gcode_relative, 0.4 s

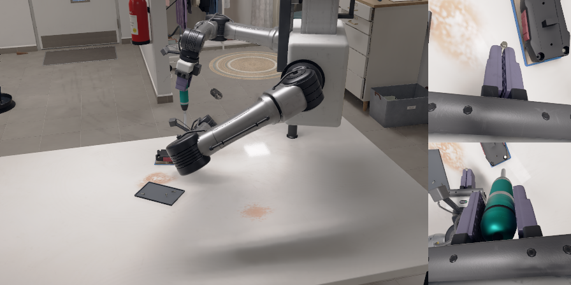R 463 -52 311, 26 -3 -96, -14 -99 -1, 32. L 467 52 81, 67 -17 -72, -25 -97 0, 2. Base. Camera 62 1579 948, 16 -87 -46, -99 -17 -2

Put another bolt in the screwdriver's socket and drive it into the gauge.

T1 G91 G1 X-8.3 Y4.1 Z-3.3 A0.0 B0.2 C-19.0 S0.0
T2 G91 G1 X-18.1 Y-55.5 Z-0.3 A-7.5 B-21.2 C-27.0 S0.2
